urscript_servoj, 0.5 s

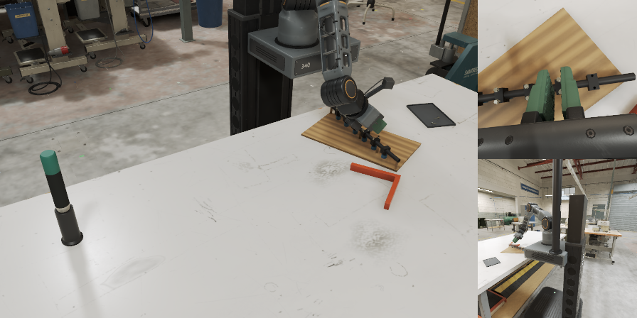R joints 25 59 83 51 66 40, 560 -85 92, 13 73 -67, 99 -16 2, 12. Torso joints 525. Base. Camera 1317 -970 732, -71 41 -57, 50 86 -1
servoj([0.4352, 1.0311, 1.4410, 0.8960, 1.1495, 0.6947])
rq_move(222)
set_torso([0.525])
set_base([0.000, 0.000, 0.0000])

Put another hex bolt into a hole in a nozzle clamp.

servoj([0.0946, 0.8054, 1.6367, 0.5609, 0.7504, 1.2475])
set_base([0.000, 0.000, 0.0003])
